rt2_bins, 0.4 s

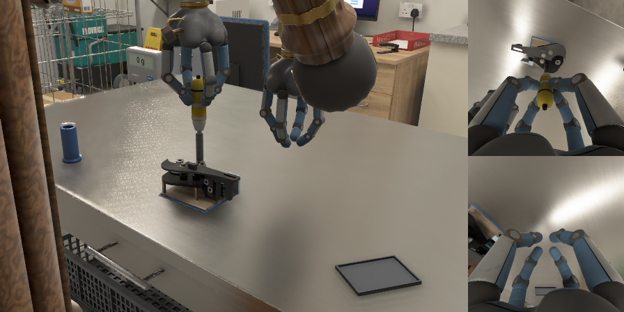R 664 -345 108, -1 0 -100, -34 -94 0, 28, tips 0 -24 179, 23 0 179, 0 23 179, -24 0 179. L 587 -151 212, 0 -3 -100, -53 85 -2, 23, tips 0 21 178, 21 -8 177, -8 -22 177, -20 7 177. Base. Camera -404 -375 488, 92 14 -37, 15 -99 1

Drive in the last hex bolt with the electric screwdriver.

0 128 128 128 128 128 128 219 128 128 128 128 128 128 128 128 128 128 128 128 128 128 128 128 128 128 244 128 128 128 127 128 127 128 128 128 128 128 128 128 128 128
